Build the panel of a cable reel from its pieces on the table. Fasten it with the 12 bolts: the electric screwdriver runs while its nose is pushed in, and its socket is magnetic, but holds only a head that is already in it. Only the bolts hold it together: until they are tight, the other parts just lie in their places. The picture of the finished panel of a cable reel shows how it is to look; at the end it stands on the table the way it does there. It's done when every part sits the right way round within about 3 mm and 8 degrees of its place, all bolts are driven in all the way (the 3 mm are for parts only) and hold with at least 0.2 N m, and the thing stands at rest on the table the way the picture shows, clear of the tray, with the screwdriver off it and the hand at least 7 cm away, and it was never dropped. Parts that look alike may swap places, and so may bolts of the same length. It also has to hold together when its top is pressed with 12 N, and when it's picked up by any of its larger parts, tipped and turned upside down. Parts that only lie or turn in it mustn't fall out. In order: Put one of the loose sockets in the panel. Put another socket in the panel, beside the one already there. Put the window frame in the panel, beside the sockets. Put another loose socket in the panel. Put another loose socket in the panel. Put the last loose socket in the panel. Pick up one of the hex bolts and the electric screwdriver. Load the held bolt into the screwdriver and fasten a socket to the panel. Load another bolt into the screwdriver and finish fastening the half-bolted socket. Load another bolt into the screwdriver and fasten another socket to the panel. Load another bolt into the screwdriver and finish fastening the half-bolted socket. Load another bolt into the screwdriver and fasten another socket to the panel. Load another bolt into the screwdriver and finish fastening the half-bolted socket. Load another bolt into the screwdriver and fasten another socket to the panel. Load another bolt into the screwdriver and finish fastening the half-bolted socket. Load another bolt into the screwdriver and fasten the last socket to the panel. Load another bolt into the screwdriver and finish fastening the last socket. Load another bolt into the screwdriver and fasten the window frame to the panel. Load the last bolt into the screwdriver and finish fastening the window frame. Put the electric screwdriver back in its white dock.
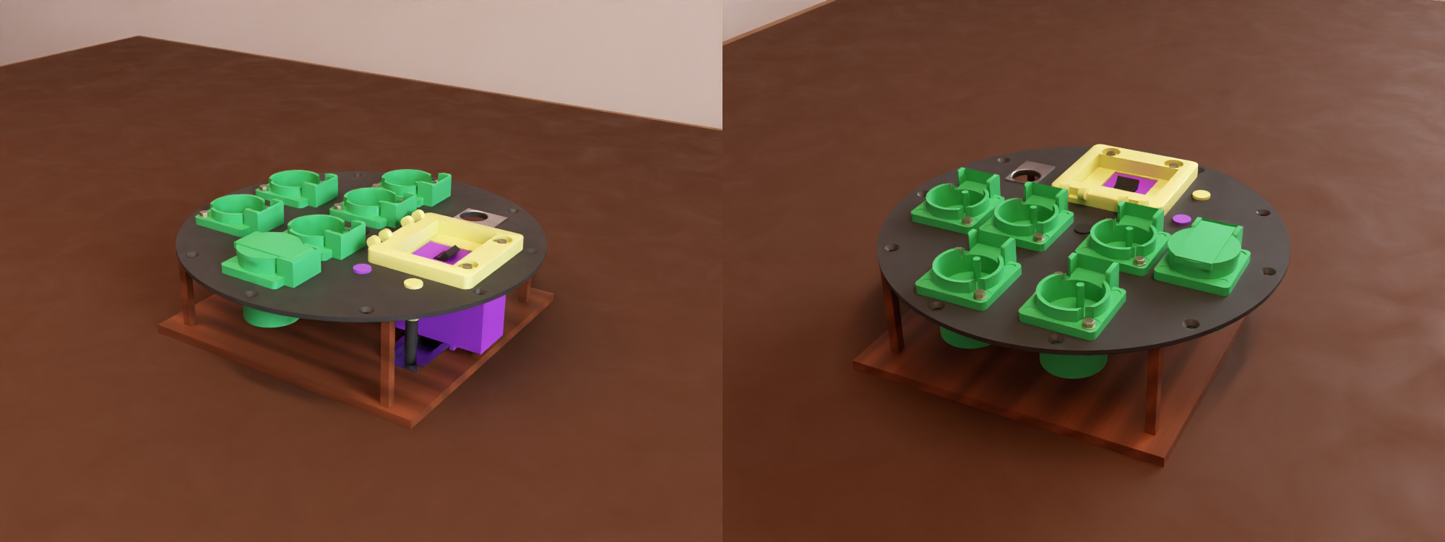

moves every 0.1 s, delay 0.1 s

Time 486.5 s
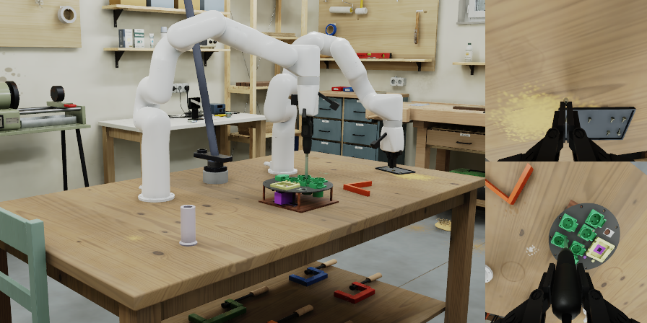C511 R555570744501600498468499405031e449491749 L654617844501600500454500589002e570492849

R499505501 L467495462492499514500
R499505500 L466495461492499514500
L466495462492500514500
R500505500 L466494461492500514500
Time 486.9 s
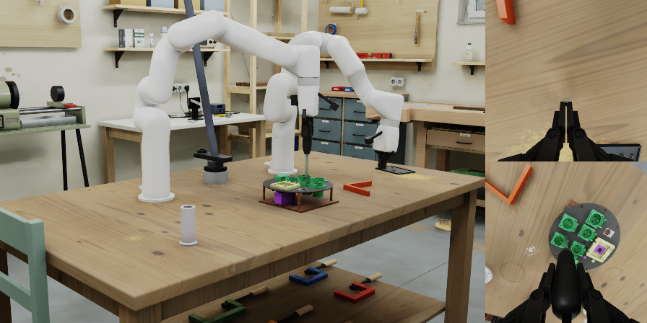C511 R555570745501600498468498405031e449491749 L640615828482598490453500588002e567491849

L467495462493500513500
L467495462493500514500
R499505500 L467494462492500514500
L466494462492499514500
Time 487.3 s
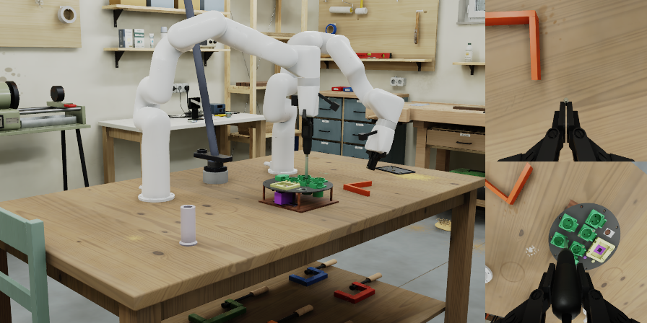C511 R556570745500600498468498405031e450491749 L626612812463591480453500588002e566491847

L465495461492499513500
L465495461492499513500
R500505500 L465495462492500513500
L467495462493500514500
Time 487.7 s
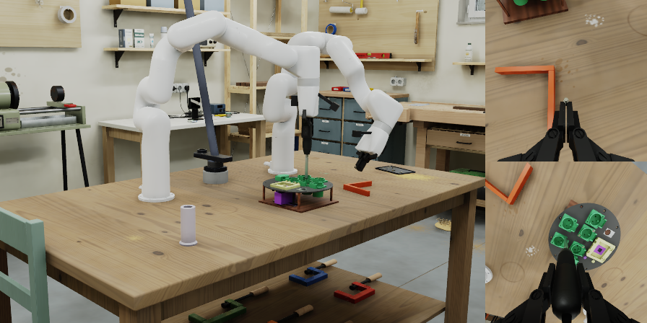C511 R555570744501600498468499405031e450491749 L610610795447579470452501588002e567492845

L468494462493499514500e506505486
R499505500 L467494462492499513500
L467495463492499513500
R500505500 L466495463492500514500
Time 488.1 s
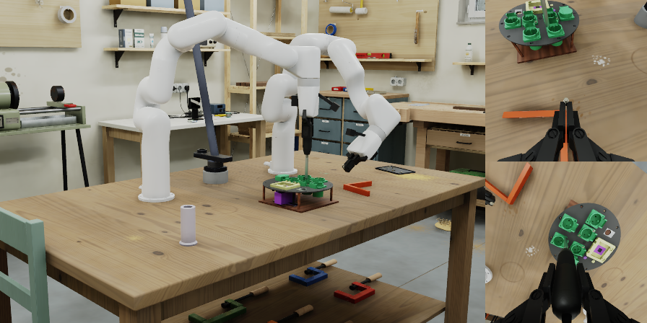C511 R556571744500600498468499405031e450491749 L596607779433564463452500588002e569494840

R500505500 L468494464493500513500
R500506500 L473495468494499511500
L476496471494499510500
L482497478495499508500
